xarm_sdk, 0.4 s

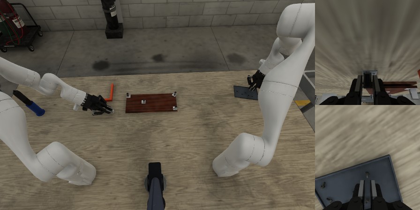R 511 -642 44, 0 0 -100, -53 -85 0, 8. L 406 263 30, -5 -71 -70, 100 -7 0, 16. Camera -90 -4 813, 55 -3 -84, -5 -100 0
right.set_servo_cartesian([510.9, -641.7, 44.1, -179.9, 0.2, -32.1])
right.set_gripper_position(80)
left.set_servo_cartesian([405.8, 263.4, 30.0, 179.9, 45.2, 85.7])
left.set_gripper_position(154)

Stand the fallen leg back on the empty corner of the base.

right.set_servo_cartesian([510.9, -641.8, 44.0, -179.8, 0.2, -32.1])
right.set_gripper_position(90)
left.set_servo_cartesian([405.7, 262.1, 30.1, 180.0, 43.7, 85.7])
left.set_gripper_position(248)
